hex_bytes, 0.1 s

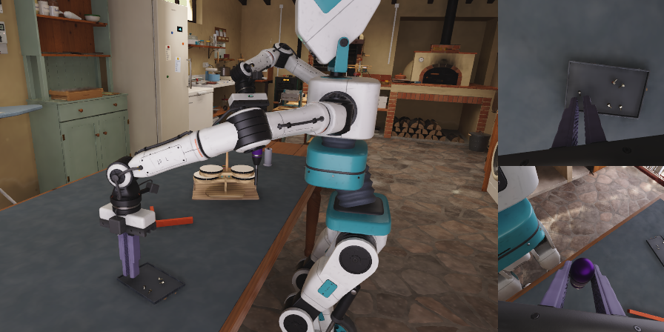R 41 267 1161, 26 80 -55, -91 0 -42, 35. L -274 523 785, 0 100 1, 93 0 -38, 10. Base. Camera 1311, 1 29 96, 100 -4 0

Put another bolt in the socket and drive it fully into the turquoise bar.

800800800800800800CE07E980B7FE800800800E59800800800
